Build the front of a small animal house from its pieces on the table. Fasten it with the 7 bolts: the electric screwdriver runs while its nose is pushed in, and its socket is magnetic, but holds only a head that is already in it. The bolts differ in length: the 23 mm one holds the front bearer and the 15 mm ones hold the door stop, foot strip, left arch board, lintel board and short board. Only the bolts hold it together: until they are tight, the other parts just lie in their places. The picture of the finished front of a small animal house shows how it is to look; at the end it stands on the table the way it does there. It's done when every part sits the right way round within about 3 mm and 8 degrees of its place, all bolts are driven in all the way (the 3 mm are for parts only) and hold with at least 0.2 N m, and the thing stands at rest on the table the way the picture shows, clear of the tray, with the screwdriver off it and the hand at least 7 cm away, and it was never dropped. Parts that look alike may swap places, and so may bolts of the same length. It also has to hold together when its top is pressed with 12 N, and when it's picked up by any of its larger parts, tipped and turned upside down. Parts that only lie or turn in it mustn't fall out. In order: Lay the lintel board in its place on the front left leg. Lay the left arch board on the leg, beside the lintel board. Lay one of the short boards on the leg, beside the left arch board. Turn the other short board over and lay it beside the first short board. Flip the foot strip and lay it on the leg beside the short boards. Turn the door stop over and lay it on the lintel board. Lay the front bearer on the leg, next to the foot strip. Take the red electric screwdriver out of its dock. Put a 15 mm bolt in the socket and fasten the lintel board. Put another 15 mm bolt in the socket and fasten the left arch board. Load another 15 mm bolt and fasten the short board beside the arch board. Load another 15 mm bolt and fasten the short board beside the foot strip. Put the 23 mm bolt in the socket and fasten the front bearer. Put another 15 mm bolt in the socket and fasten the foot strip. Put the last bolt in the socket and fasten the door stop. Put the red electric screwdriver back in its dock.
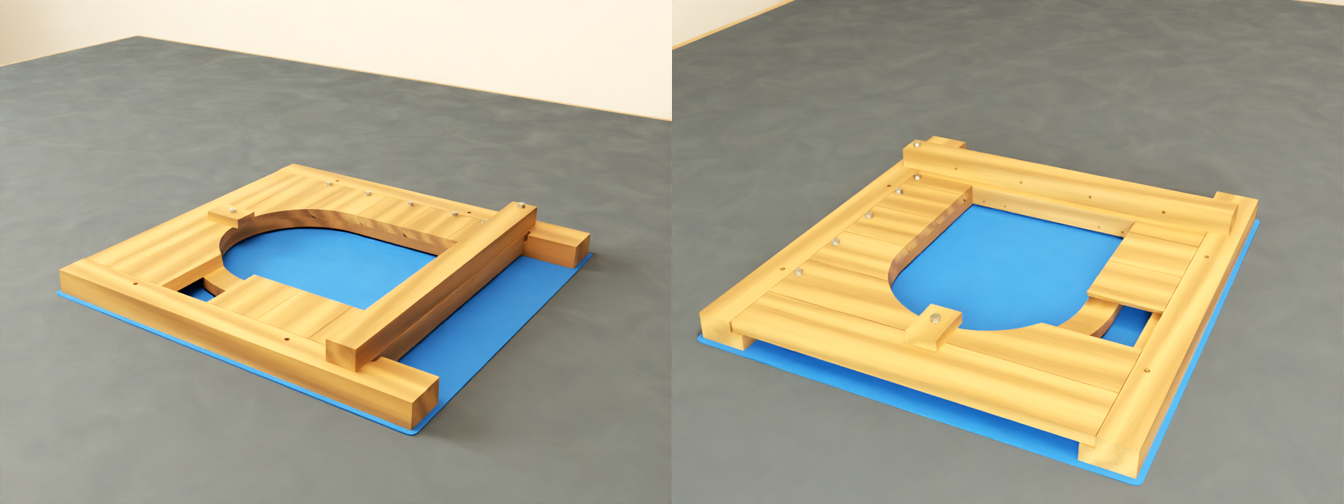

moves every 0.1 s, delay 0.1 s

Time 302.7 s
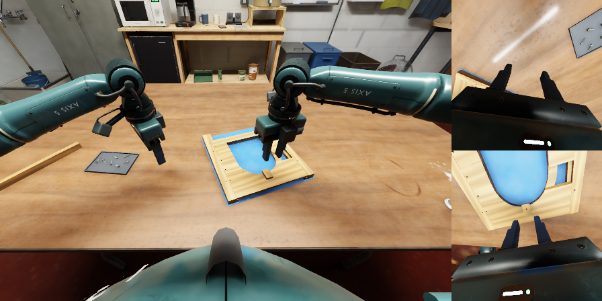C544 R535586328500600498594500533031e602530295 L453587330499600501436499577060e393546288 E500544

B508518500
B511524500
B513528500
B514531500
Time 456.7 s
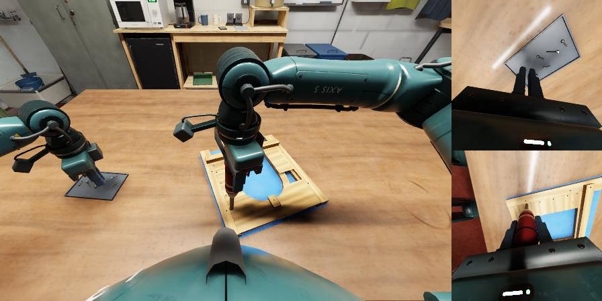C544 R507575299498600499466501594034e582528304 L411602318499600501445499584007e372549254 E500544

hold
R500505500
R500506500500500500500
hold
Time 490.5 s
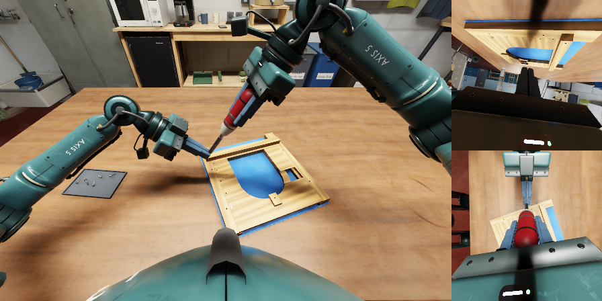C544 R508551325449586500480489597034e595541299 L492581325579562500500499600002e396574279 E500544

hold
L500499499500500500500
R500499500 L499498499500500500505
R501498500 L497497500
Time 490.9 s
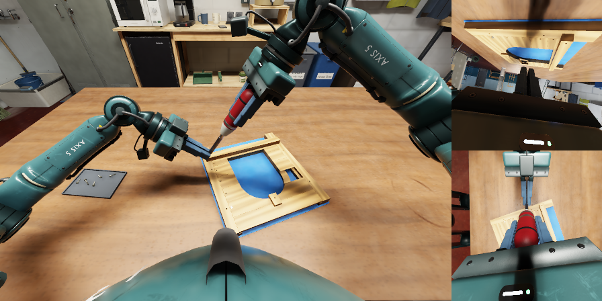C544 R508551325449586499480489597034e595541299 L492581325579562500500499600005e396574279 E500544

R501497498501500499500 L492496500501501501500
R502496495501500496500 L483495500502502503500
R501498492501499492500 L474497500505504505500
R498502488501498489500 L465500501508507508500
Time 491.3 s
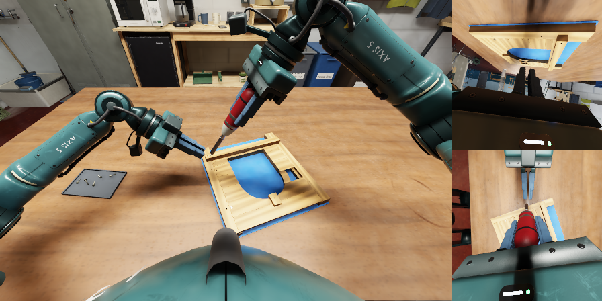C544 R509550324453588500479489597034e595540299 L486579325577564500503497600007e394572278 E500544

R495506485501497487500 L459504500510510511500
R494510483501496485500 L455508500511513513500
R493512483501496484500e478484507 L453512500512514514500
R492512483501496484500e478478506 L451514498512515515500e484485486
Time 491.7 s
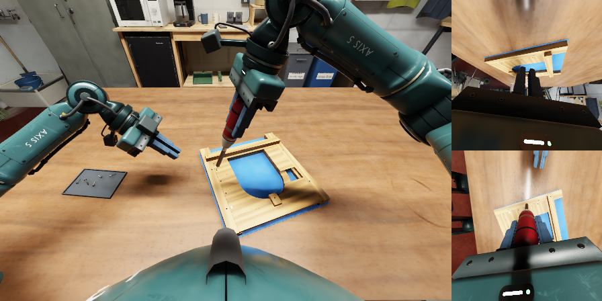C544 R506554317473596499472493596034e588534302 L468581325565576499521483596007e387566273 E500544

R493511484501497485500e479475504 L451513498511515515500
R494510486501497487500e482476502 L453511500510516515500
R496511489500498490500e486482500 L454512501508517515500
R498509493500499494500e492488499 L453510501508517515500
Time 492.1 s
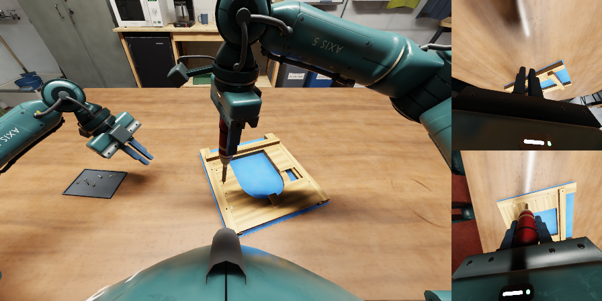C544 R503560311494600500467498594034e580525304 L447587325547588500547475585007e381561267 E500544

R499506496500499497500e497492499 L453508500508517515500
R500504498e500493499 L453508499507518515500
L452509499505518515500
L452509499504518515500
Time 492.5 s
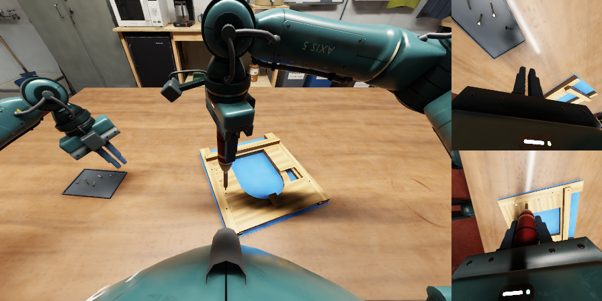C544 R503563309499600499466500594034e577521304 L426591325526597500572480566007e377557262 E500544

L455510499503518514500
L458511499502517513500
L465512499501514511500
L475512499501509508500
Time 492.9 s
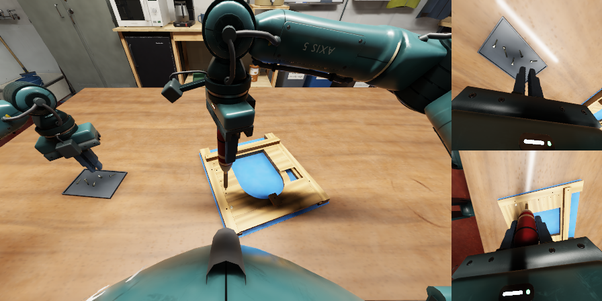C544 R503563309499600499466500594034e578521304 L406595325506600500589494544007e374553258 E500544

L485510500501506505500
L493507500
L498505500
L500502500
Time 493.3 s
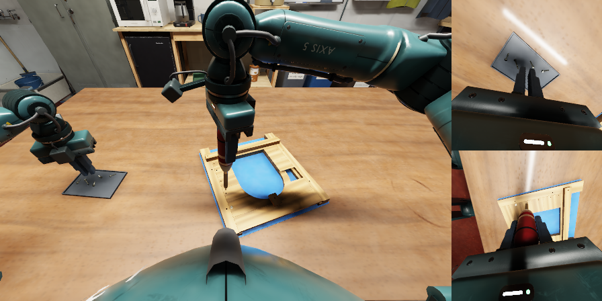C544 R503563309499600499466500594034e578521304 L401599325500600500593499537007e373553256 E500544

hold
hold
hold
hold
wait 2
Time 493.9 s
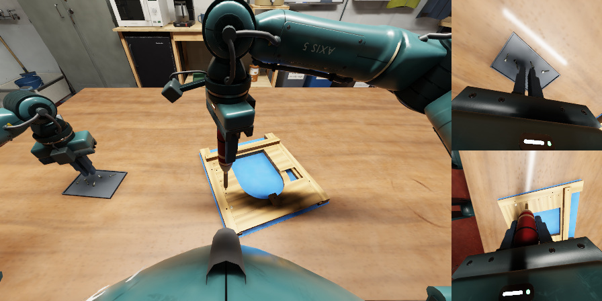C544 R503563309499600499466500594034e578521304 L401600325500600500593500537007e373553256 E500544

hold
hold
hold
hold
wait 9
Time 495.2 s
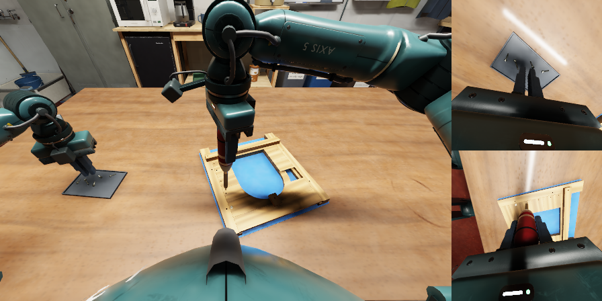C544 R503563309499600499466500594034e578521304 L401600325500600500593500537007e373553256 E500544

hold
hold
hold
hold
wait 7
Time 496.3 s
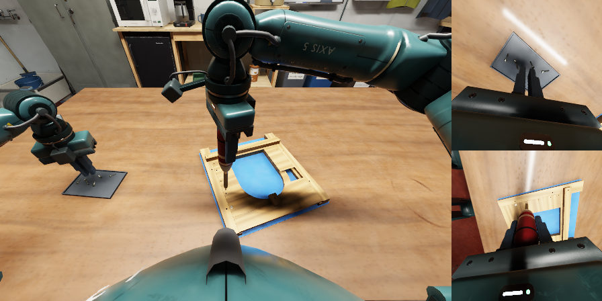C544 R503563309499600499466500594034e578521304 L401600325500600500593500537007e373553256 E500544

hold
hold
hold
hold
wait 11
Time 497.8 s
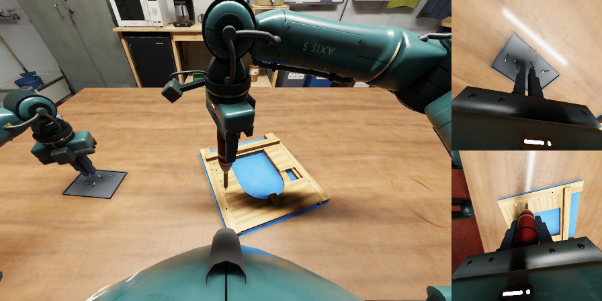C544 R503563309499600499466500594034e578521304 L401600325500600500593500537007e373553256 E500544

hold
hold
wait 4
R500500500
R500501500
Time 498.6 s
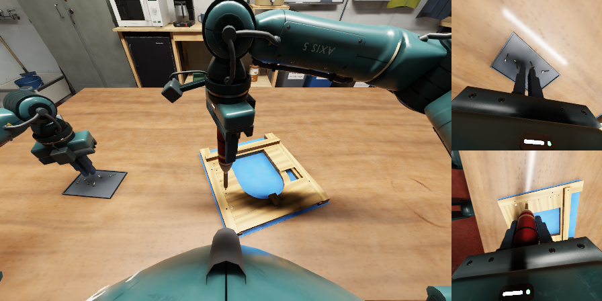C544 R503563309499600499466500594034e578521304 L401600325500600500593500537007e373553256 E500544

R500503500
R500505501
R500507501
R500507500
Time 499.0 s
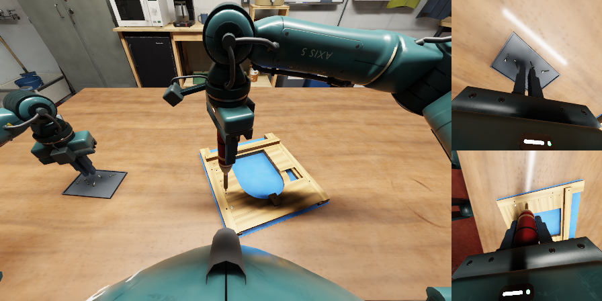C544 R503565309499600499466500594034e578522304 L401600325500600500593500537007e373553256 E500544

R500505500
R500503500
R500502500
R501502500
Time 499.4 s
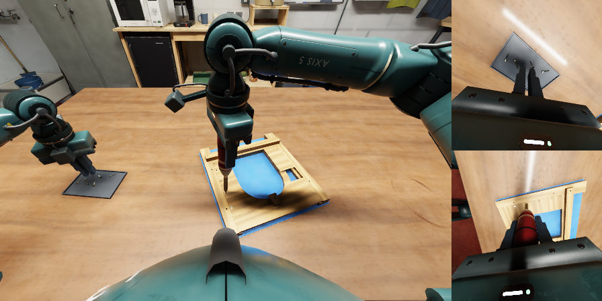C544 R503568309499600500466500594034e578523304 L401600325500600500593500537007e373553256 E500544

hold
R500501500
hold
hold
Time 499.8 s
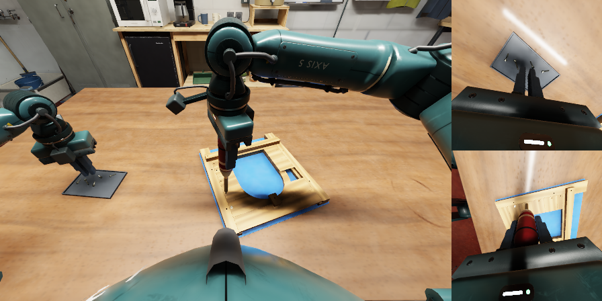C544 R503568309499600499466500594034e578524304 L401600325500600500593500537007e373553256 E500544

hold
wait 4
Re498510502
hold
hold
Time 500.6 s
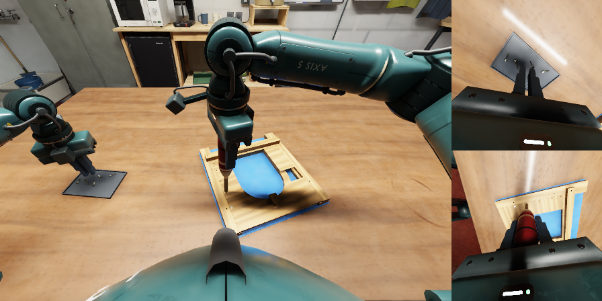C544 R503568309499600499466500594034e578525304 L401599325500600500593500537007e373553256 E500544

R500501500
R500504500
R500506500
R500505500
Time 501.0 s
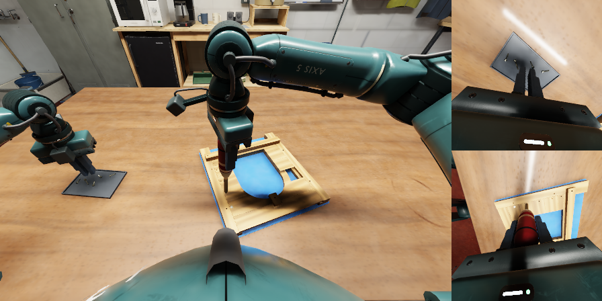C544 R503570309499600499466500594034e578527305 L401599325500600500593500537007e373553256 E500544

R500506500
R500506500
hold
R500504500
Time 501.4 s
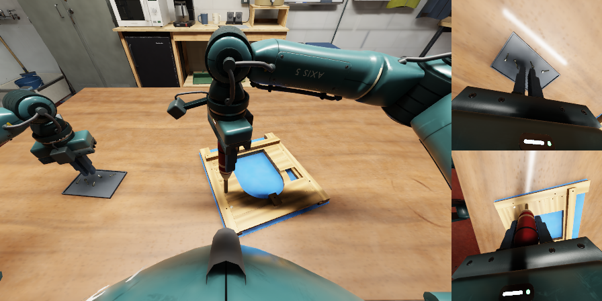C544 R503571310499600499466500594034e578527305 L401599325500600500593500537007e373553256 E500544

R500505500
R500506500
hold
hold
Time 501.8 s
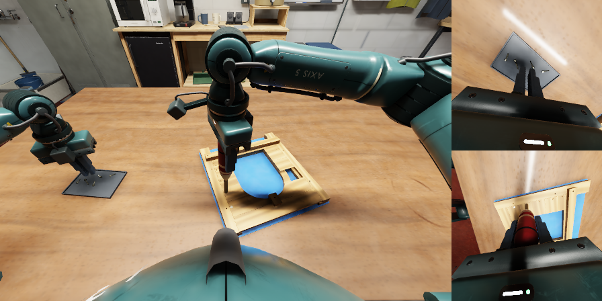C544 R503571310499600500466500594034e578528305 L401599325500600500593500537007e373553256 E500544

hold
R500505500
R500506500
hold
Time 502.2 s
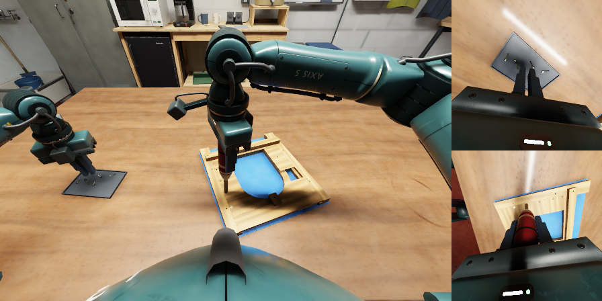C544 R503571310499600500466500594034e578528305 L401599325500600500593500537007e373553256 E500544

hold
hold
hold
hold
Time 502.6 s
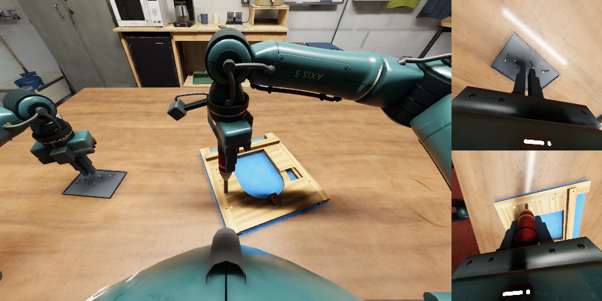C544 R503571310499600500466500594034e578528305 L401599325500600500593500537007e373553256 E500544

R500506500
hold
hold
hold
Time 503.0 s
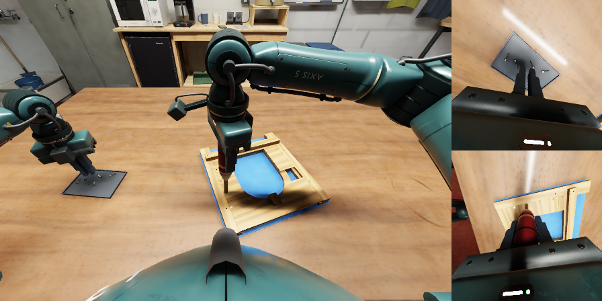C544 R503571310499600500466500594034e578528305 L401599325500600500593500537007e373553256 E500544

hold
hold
hold
R500506500
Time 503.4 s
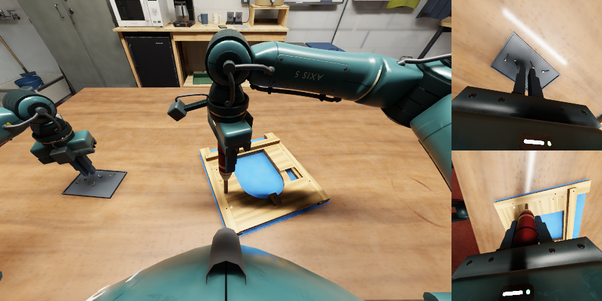C544 R503571310499600500466500594034e578528305 L401599325500600500593500537007e373553256 E500544

hold
hold
hold
hold
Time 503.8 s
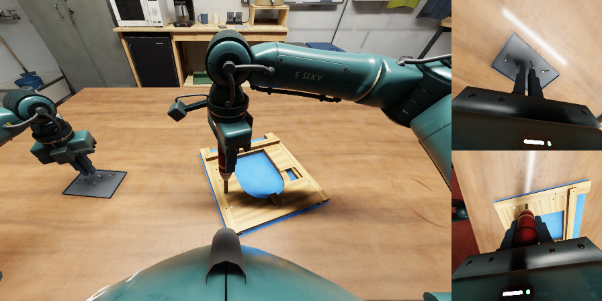C544 R503572310499600500466500594034e578528305 L401599325500600500593500537007e373553256 E500544

hold
hold
R500506500
hold
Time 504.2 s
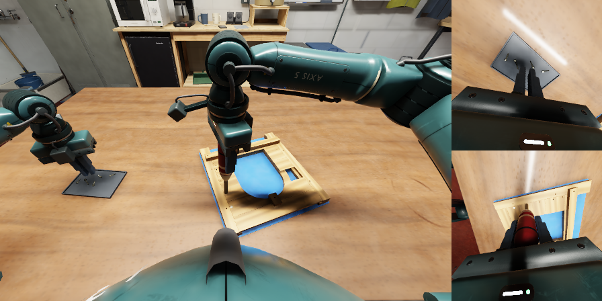C544 R503572310499600500466500594034e578528305 L401599325500600500593500537007e373553256 E500544

hold
hold
hold
hold
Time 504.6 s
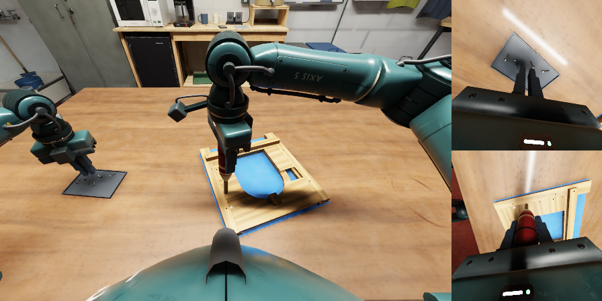C544 R503572310499600500466500594034e578528305 L401599325500600500593500537007e373553256 E500544

R500506500
hold
hold
hold
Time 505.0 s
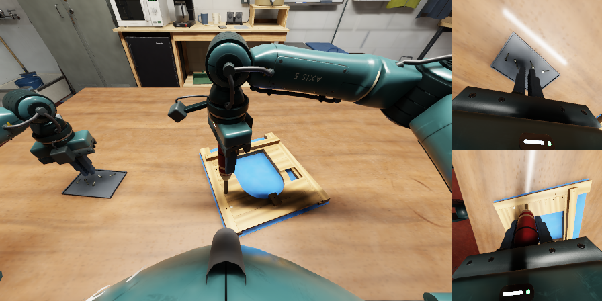C544 R503572310499600500466500594034e578528305 L401599325500600500593500537007e373553256 E500544

hold
hold
R500506500
hold
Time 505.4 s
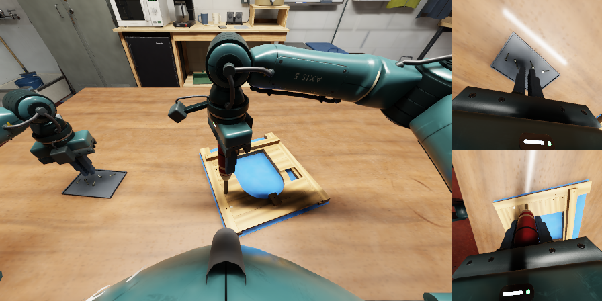C544 R503572310499600500465500594034e578528305 L401599325500600500593500537007e373553256 E500544

hold
hold
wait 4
Re497525503
hold
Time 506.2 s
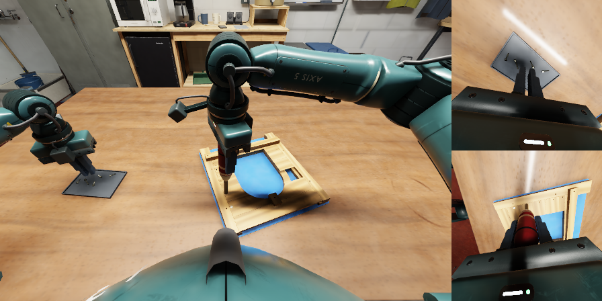C544 R503572310499600500466500594034e578528305 L401599325500600500593500537007e373553256 E500544

hold
hold
hold
hold
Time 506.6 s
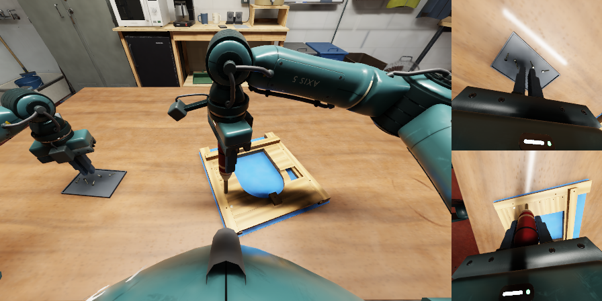C544 R503571310499600500466500594034e577533306 L401598325500600500593500537007e373553256 E500544

hold
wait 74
R500505500 L500503499
R500504500 L501505498500499501500
R500502500 L501509496500498501500
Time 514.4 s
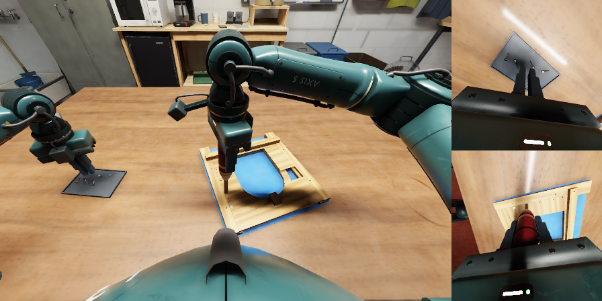C544 R503571310498600500466500594034e577533306 L401599325500600500593499537007e373553256 E500544

R500500500 L501512494500498500500
R500496500 L501513494
R500491500 L502512496500499500500
R500484501500500501500 L501510498
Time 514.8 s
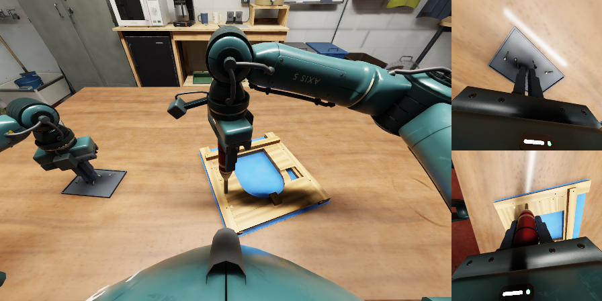C544 R503570310499600499466500594034e577532306 L401603323500600501592500540007e372553253 E500544

R501478503501501503500 L500506499
R502478507500502506500 L500504500
R503479511499502510500 L500503500500500500503
R504483514499503514500 L500502500500500500503
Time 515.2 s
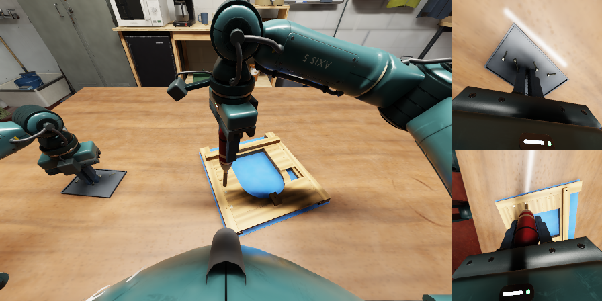C544 R504563311494600500467498594034e579529305 L402606322500600501592500540007e372553253 E500544

R505486517500504516500
R506486518499504517500 L501502500499500500497
R505486518499504517500
R505487517499504516500 L500502498500500500500
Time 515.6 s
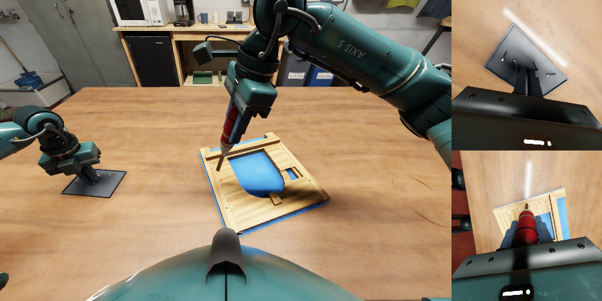C544 R506556318471596499473492596034e588533302 L402606322500600500592500540004e372554253 E500544

R504488515499503514500 L500502497
R503491511499502510500
R502494506499501506500 L500502497499500500495
R501497503500501503500
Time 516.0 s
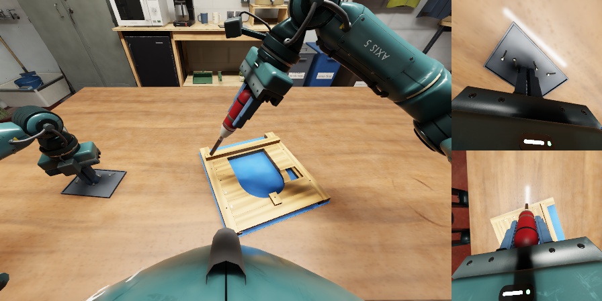C544 R508551324452588500480489597034e595538299 L402606322500600501591500540004e372553252 E500544

hold
hold
hold
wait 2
Re498505501
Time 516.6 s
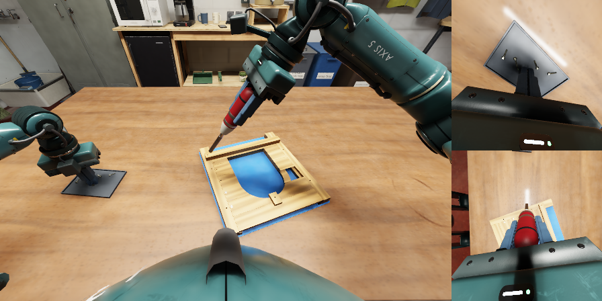C544 R508550325450586500481489598034e596538299 L402606321500600500591500540001e372553252 E500544

hold
hold
R500498500500500501500
hold
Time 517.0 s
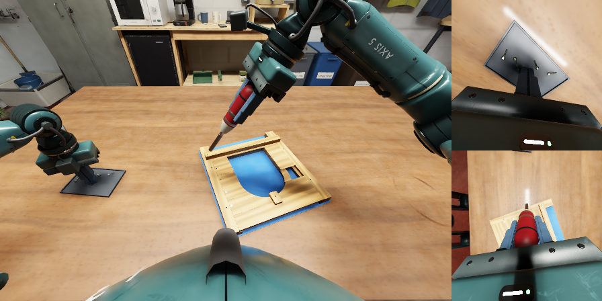C544 R508549325450586500481489598034e595539299 L402605321500600500591500540001e372553252 E500544

hold
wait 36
L500500500
L500496500
L502490500
